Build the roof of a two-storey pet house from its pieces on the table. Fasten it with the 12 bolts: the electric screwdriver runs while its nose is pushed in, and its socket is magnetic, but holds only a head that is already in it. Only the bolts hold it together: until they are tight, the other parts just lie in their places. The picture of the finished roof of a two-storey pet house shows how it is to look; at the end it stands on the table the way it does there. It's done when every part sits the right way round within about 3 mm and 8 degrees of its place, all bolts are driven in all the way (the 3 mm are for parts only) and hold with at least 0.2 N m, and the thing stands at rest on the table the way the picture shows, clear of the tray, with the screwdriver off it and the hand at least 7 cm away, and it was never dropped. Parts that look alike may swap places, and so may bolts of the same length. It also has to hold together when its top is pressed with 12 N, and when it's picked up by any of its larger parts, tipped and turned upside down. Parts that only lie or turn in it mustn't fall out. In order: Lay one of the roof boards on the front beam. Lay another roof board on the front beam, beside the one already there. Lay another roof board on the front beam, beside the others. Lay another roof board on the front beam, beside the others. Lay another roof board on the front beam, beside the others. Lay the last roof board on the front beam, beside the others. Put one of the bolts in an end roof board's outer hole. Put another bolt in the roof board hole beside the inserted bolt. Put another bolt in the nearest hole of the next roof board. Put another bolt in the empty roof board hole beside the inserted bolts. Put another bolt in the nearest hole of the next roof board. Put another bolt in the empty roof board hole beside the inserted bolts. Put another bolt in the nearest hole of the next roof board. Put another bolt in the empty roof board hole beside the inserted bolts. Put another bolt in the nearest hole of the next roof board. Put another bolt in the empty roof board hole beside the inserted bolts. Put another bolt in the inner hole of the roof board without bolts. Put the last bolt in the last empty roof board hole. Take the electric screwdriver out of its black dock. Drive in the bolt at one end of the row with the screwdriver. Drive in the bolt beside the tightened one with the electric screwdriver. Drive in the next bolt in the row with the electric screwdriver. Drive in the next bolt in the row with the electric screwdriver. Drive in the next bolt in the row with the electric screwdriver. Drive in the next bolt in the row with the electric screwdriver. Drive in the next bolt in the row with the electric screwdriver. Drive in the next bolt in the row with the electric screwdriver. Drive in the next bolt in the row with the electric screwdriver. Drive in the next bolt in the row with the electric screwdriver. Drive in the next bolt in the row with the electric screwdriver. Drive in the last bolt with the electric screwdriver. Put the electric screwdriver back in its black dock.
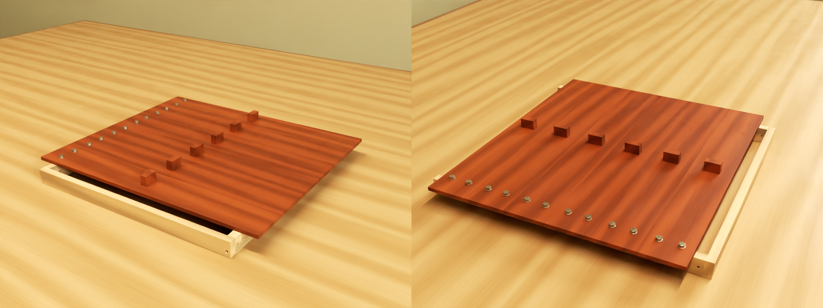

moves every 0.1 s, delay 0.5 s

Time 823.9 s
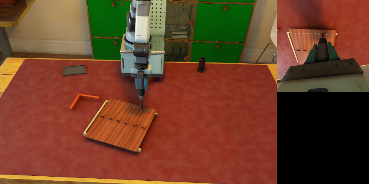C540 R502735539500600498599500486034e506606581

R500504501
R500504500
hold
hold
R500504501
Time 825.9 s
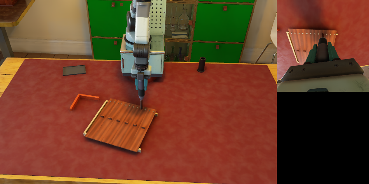C540 R502736539500600498599500486034e506606580

hold
hold
hold
R500504501500502500500
hold
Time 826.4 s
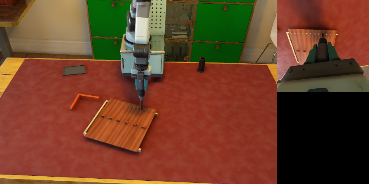C540 R502736539500600498599500487034e506606580

hold
hold
hold
hold
hold
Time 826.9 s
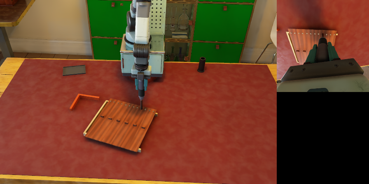C540 R503736539500600498599500486034e506606580

hold
hold
hold
hold
hold
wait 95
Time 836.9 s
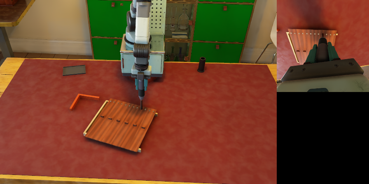C540 R503736539500600498599500486034e506606580

hold
R503502500501500502500
R506499500501500505500
R511499499501500509500
R515500498502500512500
R518502497503500514500
R519503497502500514500
R518504497502500514500
R517504497502500513500
R513503498501500510500
R509501499500500506500
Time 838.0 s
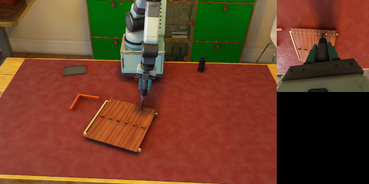C540 R506736539490599499599510486034e518608581

R503497499500500501500e507502503
R498493500500500498500
R494490500499500493500
R491488500498500488500
R489490501498500485500
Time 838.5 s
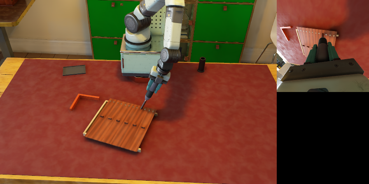C540 R516738537463593503592537487034e540617582

R488492501498500484500
R488495500498500484500
R488498500498500486500
R491498501498500489500
R494498501499500493500
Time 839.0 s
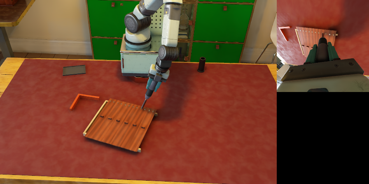C540 R515734537471596502595529486034e534612584

R496498500
hold
hold
hold
hold
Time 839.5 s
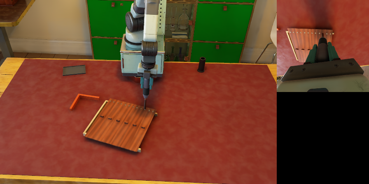C540 R509732538497600498599503486034e513606583

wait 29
R500501501
R499503501
R499504501
R499504501
R500504501
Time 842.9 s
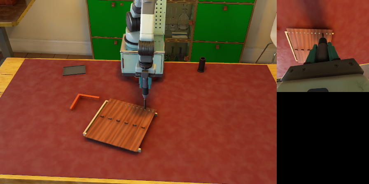C540 R508732538499600498599501486034e511605583

R500504501
R501504501
R500504501
R500504501500500500500
R499504501
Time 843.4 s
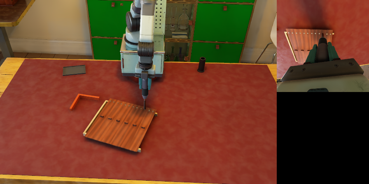C540 R507734538499600498599501486034e511606582

hold
hold
R500504500
hold
hold
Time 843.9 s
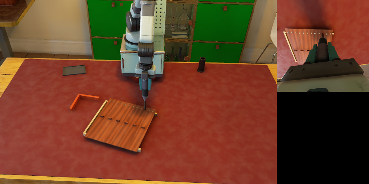C540 R507735538499600497599501486034e511606581

hold
R500505500
hold
R500505502
R501499500
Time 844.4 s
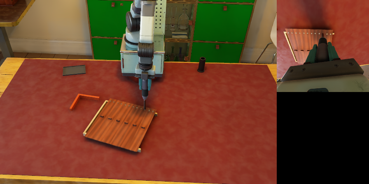C540 R507735538499600498599501486034e511606581

R501499499499500499500
hold
hold
hold
hold
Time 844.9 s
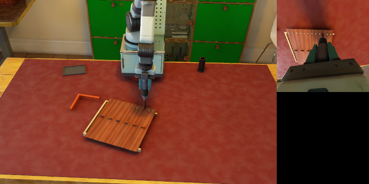C540 R507735538499600499599501486034e511606581

hold
hold
hold
hold
hold
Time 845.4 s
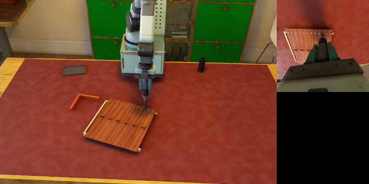C540 R507734537500600498599500486034e510606582

hold
hold
hold
hold
hold
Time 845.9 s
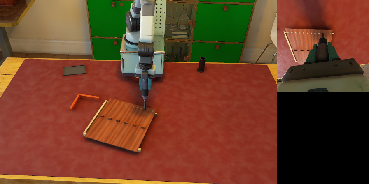C540 R507734537500600498599500486034e510606582

hold
hold
hold
hold
hold
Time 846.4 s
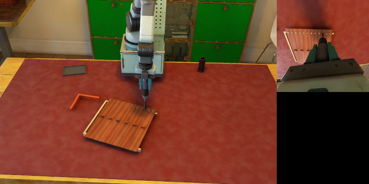C540 R507734537500600498599500486034e510606582

hold
hold
hold
hold
hold
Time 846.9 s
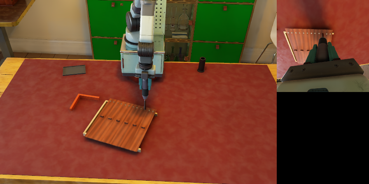C540 R507734537500600498599500486034e510606582

hold
hold
hold
hold
hold
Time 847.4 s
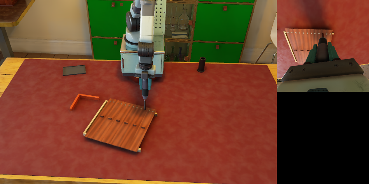C540 R507734537500600498599500486034e510606582

hold
hold
hold
hold
hold
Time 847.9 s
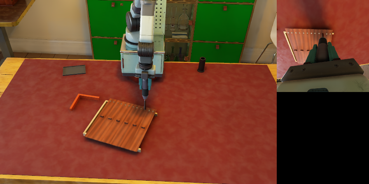C540 R507734537500600498599500486034e510606582

hold
hold
hold
hold
hold
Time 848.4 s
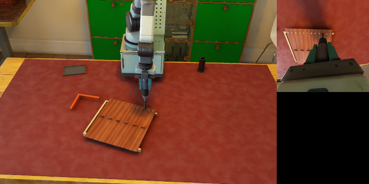C540 R507734537500600498599500486034e510606582

hold
hold
hold
hold
hold
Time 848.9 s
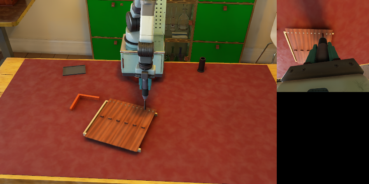C540 R507734537500600498599500486034e510606582

hold
hold
hold
hold
hold
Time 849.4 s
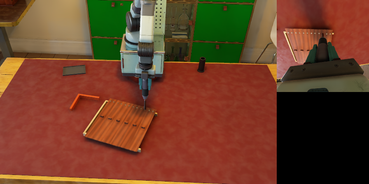C540 R507734537500600498599500486034e510606582

hold
hold
hold
hold
hold
